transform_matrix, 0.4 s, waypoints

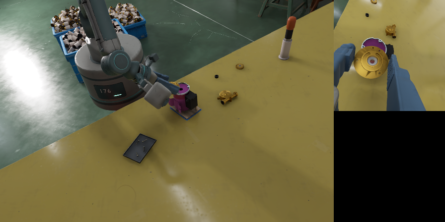R 402 336 147, -21 68 -70, 90 41 13, 70. Base. Camera 1142 394 781, -70 -10 -71, -1 99 -13
matrix: -0.378 0.903 -0.206 0.402 0.608 0.410 0.680 0.336 0.698 0.132 -0.704 0.147; gripper: 0.070
base: 0.000 0.000 0.000

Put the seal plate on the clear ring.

matrix: -0.377 0.903 -0.206 0.399 0.609 0.409 0.680 0.341 0.698 0.131 -0.704 0.146; gripper: 0.065
